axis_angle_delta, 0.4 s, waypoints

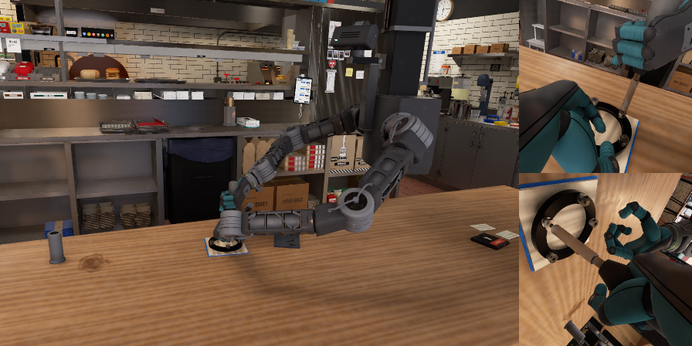R 657 97 148, 97 -2 -25, -7 93 -36, 0, tips 37 65 102, 20 36 71, 6 37 70, -9 34 66. L 576 196 58, -45 -55 -71, -77 63 0, 6, tips 18 -32 107, 18 -62 107, 6 -44 74, -10 -40 66. Base. Camera 564 1396 623, -5 -96 -27, -100 4 3

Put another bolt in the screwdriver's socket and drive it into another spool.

right position: 0.0 -0.1 -0.3; rotation: 0.14 0.99 -0.06 0.3; thumb: -0.3 0.9 -0.6; index: 0.2 0.9 -1.7; middle: 0.1 0.6 -2.0; ring: 0.0 0.8 -2.0
left position: 0.0 0.0 0.0; gripper: 0.5; thumb: 0.0 0.0 0.0; index: 0.0 0.0 0.0; middle: 0.0 0.0 0.0; ring: 0.0 0.0 0.0
base: 0.0 0.0 0.0
